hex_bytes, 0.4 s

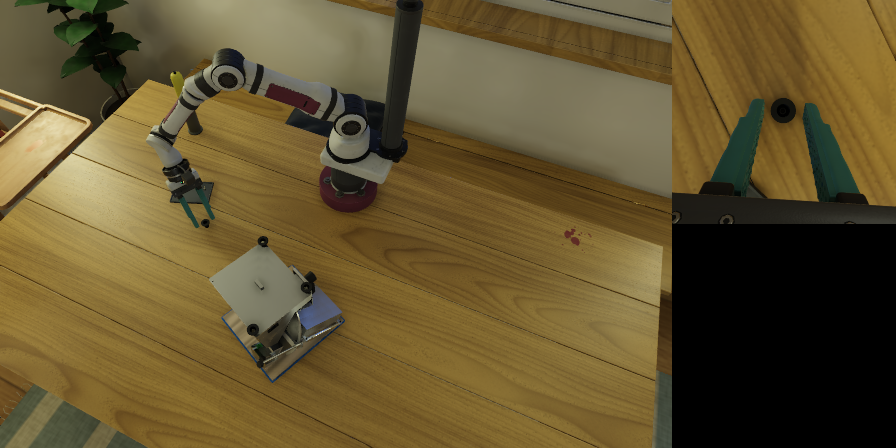R -372 1023 703, 27 89 -38, -82 0 -58, 36. Camera 1054, 0 83 56, 100 1 0

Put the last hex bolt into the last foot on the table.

8287DB6AA8197CE7E18D8
